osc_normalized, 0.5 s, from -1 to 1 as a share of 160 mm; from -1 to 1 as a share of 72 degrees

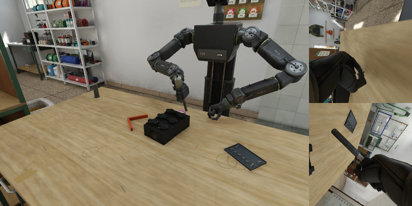R 639 31 220, 92 0 -38, -3 100 -6, 0, tips 31 55 85, 16 28 62, 5 26 63, -7 23 60, -18 23 59. L 400 129 20, 55 -12 -82, 24 97 2, 0, tips 15 -33 90, 16 -45 91, 6 -36 57, -8 -35 50, -18 -34 45. Base. Camera 1338 426 577, -72 -55 -42, -59 81 -5

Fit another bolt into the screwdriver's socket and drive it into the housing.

[-0.330, 0.236, -0.137, 0.028, 0.120, 0.088, 1.00, -0.006, -0.003, -0.002, 0.000, 0.000, 0.000, 0.000, 0.000, 0.000, 0.000, 0.000, 0.000, 0.000, 0.000, 0.000, 0.057, -0.119, -0.018, -0.032, -0.248, 0.157, 1.00, 0.000, 0.000, 0.000, 0.000, 0.000, 0.000, 0.000, 0.000, 0.000, 0.000, 0.000, 0.000, 0.000, 0.000, 0.000, 0.000, 0.000, 0.000]
